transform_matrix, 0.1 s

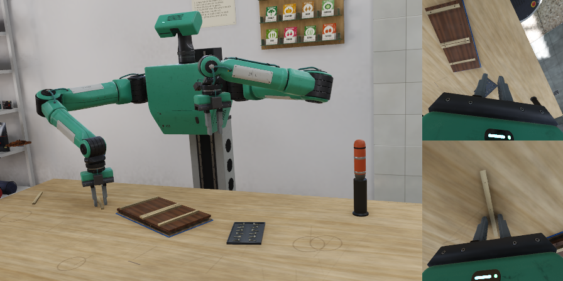R 549 -143 13, 1 1 -100, -72 70 0, 23. L 483 312 272, 0 0 -100, -70 71 0, 24. Base. Camera 1797 937 528, -88 -43 -19, -42 90 -8
right matrix: -0.698 -0.716 0.009 0.549 -0.716 0.698 0.006 -0.143 -0.010 -0.002 -1.000 0.013; gripper: 0.023
left matrix: -0.711 -0.703 -0.002 0.483 -0.703 0.711 0.004 0.312 -0.002 0.004 -1.000 0.272; gripper: 0.024
base: 0.000 0.000 0.000

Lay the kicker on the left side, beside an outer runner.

right matrix: -0.697 -0.717 0.009 0.549 -0.717 0.698 0.006 -0.143 -0.010 -0.002 -1.000 0.014; gripper: 0.000
left matrix: -0.711 -0.703 -0.003 0.483 -0.703 0.711 0.004 0.313 -0.001 0.004 -1.000 0.272
